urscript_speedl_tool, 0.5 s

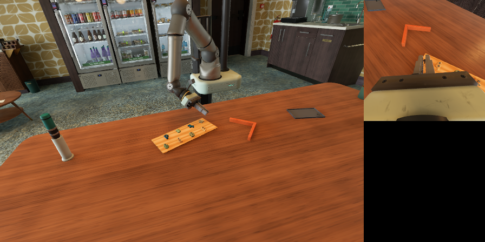R 85 450 799, 70 49 -52, -48 -21 -85, 6. Base. Camera 522, -4 53 85, 100 8 0

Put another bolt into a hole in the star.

speedl(in_tool([-0.096, 0.050, -0.050, -0.15, 0.26, 0.49]), a=5)
rq_move(247)
set_base([0.000, 0.000, 0.000])
